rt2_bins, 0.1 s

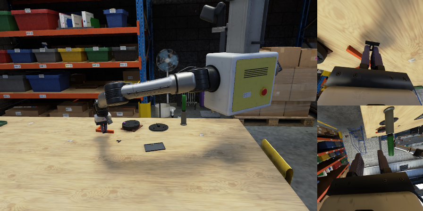R 433 -170 166, 38 82 -43, -91 42 0, 38. L 500 598 57, 9 1 -100, -1 100 1, 8. Base. Camera -702 802 583, 85 -42 -31, -45 -89 -3

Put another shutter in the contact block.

0 128 128 128 128 128 128 153 132 111 130 128 129 106 239 128 128 128
